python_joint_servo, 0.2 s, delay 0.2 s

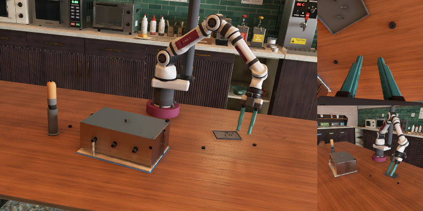R joints -63 45 89 -42 56 86, 281 375 842, 32 -13 -94, 32 95 -2, 33. Camera 1500 181 1355, -93 -13 -35, -16 98 8
arm.servo_j([-1.106, 0.778, 1.559, -0.741, 0.971, 1.496])
arm.gripper.move(0.033)

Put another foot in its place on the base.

arm.servo_j([-1.167, 0.899, 1.407, -0.708, 0.982, 1.467])
